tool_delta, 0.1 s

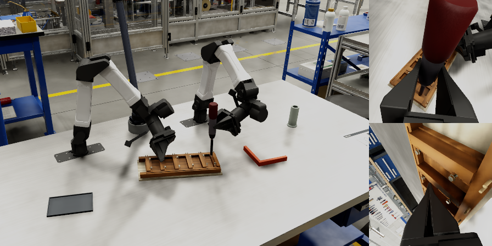R -72 828 1232, 47 58 -66, -20 80 56, 0. L 127 700 1289, -75 38 -53, -57 1 82, 29. Camera 873, 1 48 88, 100 -2 0

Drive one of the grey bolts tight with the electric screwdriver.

R500500500 L499500499501501499490
